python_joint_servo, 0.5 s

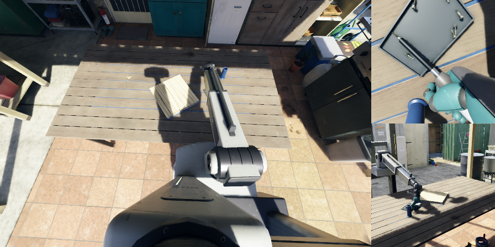R joints -3 71 211 -30 -53 -97, 783 -81 27, 49 -79 -38, -3 41 -91, 0, tips 34 66 101, 18 32 74, 5 29 74, -8 26 69, -19 27 70. Torso joints 690. Base. Camera 11 173 884, 36 1 -93, 3 -100 0
arm.servo_j([-0.057, 1.242, 0.211, -0.526, -0.928, -1.690])
arm.gripper.move(0.000)
arm.move_thumb(0.034, 0.066, 0.101)
arm.move_index(0.018, 0.032, 0.074)
arm.move_middle(0.005, 0.029, 0.074)
arm.move_ring(-0.008, 0.026, 0.069)
arm.move_little(-0.019, 0.027, 0.070)
torso.move(0.690)
base.move(0.000, 0.000, 0.000)

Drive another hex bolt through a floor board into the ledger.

arm.servo_j([-0.051, 1.236, 0.205, -0.517, -0.912, -1.700])
arm.move_thumb(0.033, 0.068, 0.100)
arm.move_index(0.020, 0.032, 0.074)
arm.move_ring(-0.008, 0.029, 0.053)
arm.move_little(-0.017, 0.028, 0.047)
